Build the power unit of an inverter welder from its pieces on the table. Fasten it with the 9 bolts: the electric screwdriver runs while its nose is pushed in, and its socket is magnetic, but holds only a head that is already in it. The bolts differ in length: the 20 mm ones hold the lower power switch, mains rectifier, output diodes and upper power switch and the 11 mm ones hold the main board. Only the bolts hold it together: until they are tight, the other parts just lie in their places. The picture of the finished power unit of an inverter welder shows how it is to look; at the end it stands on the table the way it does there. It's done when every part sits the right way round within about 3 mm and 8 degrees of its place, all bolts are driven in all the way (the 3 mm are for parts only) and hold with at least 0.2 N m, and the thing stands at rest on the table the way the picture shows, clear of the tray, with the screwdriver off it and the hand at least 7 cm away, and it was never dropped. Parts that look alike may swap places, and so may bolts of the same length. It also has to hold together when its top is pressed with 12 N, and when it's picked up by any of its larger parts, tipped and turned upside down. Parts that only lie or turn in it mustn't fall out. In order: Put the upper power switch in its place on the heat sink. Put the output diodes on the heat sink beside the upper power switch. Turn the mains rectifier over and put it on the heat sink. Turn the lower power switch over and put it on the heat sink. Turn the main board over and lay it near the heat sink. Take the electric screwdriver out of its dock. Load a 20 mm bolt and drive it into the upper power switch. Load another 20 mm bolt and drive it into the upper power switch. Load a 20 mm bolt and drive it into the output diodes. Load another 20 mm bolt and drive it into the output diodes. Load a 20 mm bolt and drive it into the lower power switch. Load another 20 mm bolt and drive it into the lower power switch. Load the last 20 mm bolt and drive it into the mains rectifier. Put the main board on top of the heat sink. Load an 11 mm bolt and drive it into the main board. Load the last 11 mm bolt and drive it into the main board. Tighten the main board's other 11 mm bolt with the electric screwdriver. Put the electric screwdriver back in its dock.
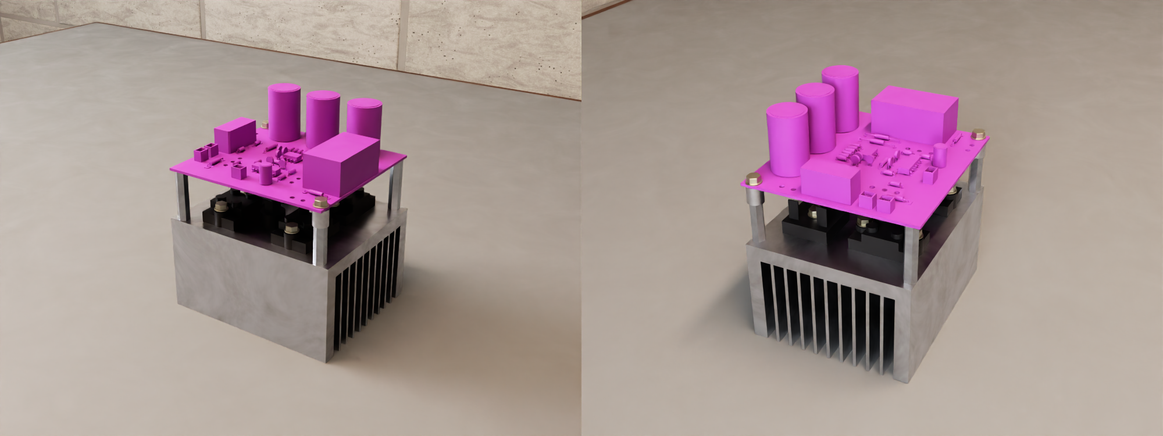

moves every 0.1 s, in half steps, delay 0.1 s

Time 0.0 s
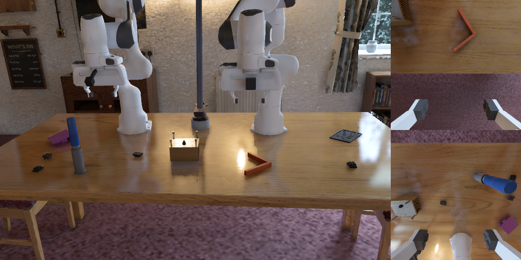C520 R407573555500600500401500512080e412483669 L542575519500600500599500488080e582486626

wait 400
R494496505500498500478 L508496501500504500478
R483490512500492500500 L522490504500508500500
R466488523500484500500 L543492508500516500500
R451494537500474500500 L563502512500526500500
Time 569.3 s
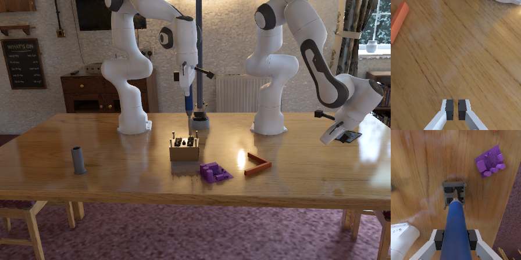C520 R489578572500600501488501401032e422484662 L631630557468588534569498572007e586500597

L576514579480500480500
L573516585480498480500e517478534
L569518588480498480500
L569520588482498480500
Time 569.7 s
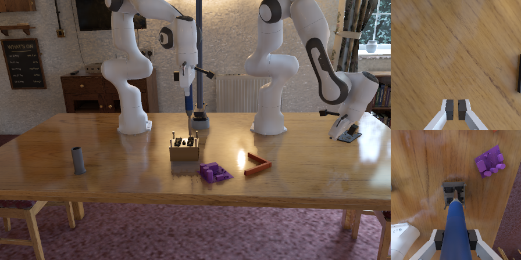C520 R489578572500600501488501401032e422484662 L645632573478595522568499573007e591495604

R500498500 L571520587482498480500
L567522586482498480500
L565524584482498482500
L560524578484498483500
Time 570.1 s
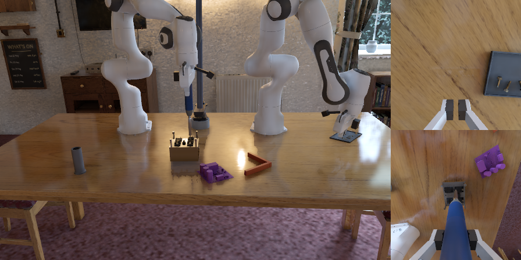C520 R489578572500600501488501401032e422484662 L660637591491599508567500574007e599494607

L551520565486498485500
L537516551491498487500
L525512534493500491500
L516508521
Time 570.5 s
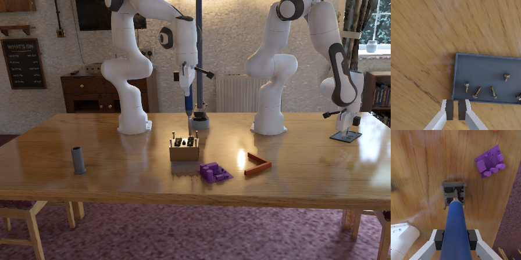C520 R489578572500600501488501401032e422484662 L668640602500600500567500574007e609496608

hold
hold
hold
L500500500
hold
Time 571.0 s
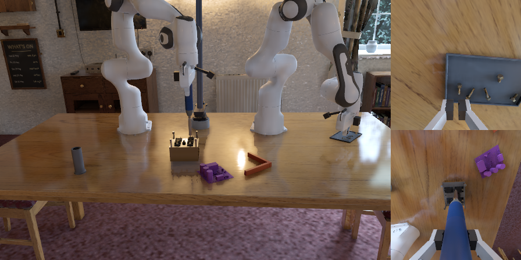C520 R489578572500600501488501401032e422484662 L669641603500600500567500574007e610496608

hold
hold
hold
hold
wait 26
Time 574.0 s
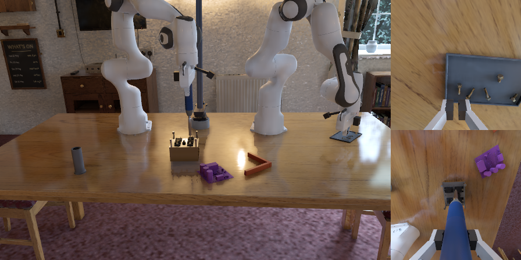C520 R489578572500600501488501401032e422484662 L669641603500600500567500574007e610496608

hold
hold
hold
hold
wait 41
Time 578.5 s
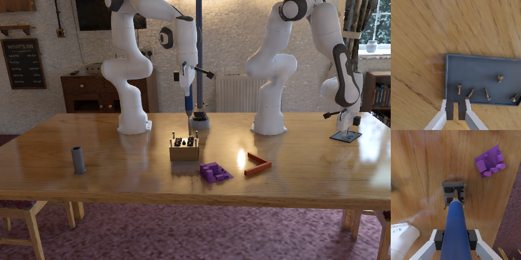C520 R489578572500600501488501401032e422484662 L669641603500600500567500574007e610496608

hold
hold
hold
hold
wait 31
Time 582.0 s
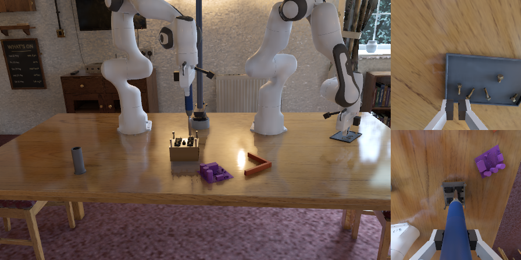C520 R489578572500600501488501401032e422484662 L669641603500600500567500574007e610496608

hold
hold
hold
hold
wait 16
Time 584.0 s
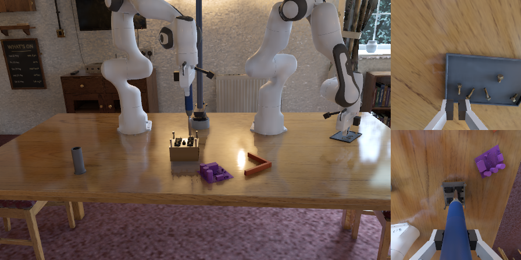C520 R489578572500600501488501401032e422484662 L669641603500600500567500574007e610496608

hold
hold
hold
hold
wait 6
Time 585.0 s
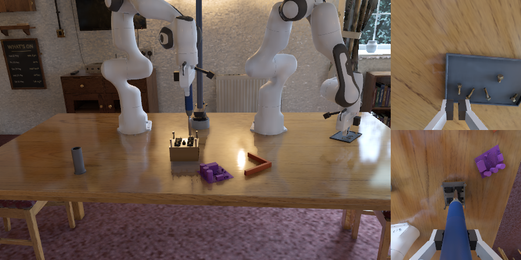C520 R489578572500600501488501401032e422484662 L669641603500600500567500574007e610496608

hold
hold
hold
hold
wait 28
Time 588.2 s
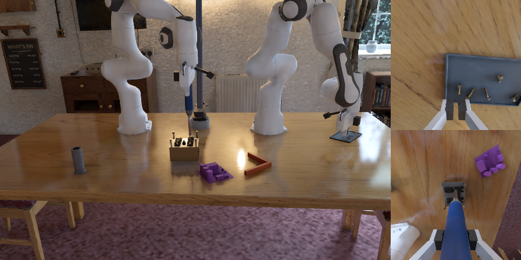C520 R489578572500600501488501401032e422484662 L669641603500600500567500574007e610496608

hold
hold
hold
hold
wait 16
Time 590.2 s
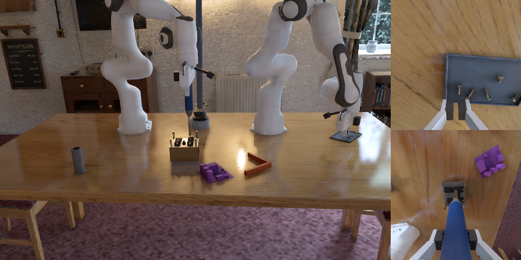C520 R489578572500600501488501401032e422484662 L669641603500600500567500574007e610496608

hold
hold
hold
hold
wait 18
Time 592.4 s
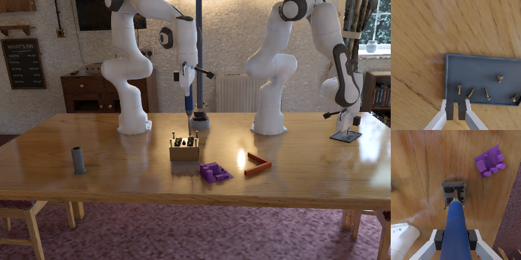C520 R489578572500600501488501401032e422484662 L669641603500600500567500574007e610496608

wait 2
L500502500
R500504500 L502512504
R500508500 L507524505
R500510500 L504528504
R500506500 L502522502
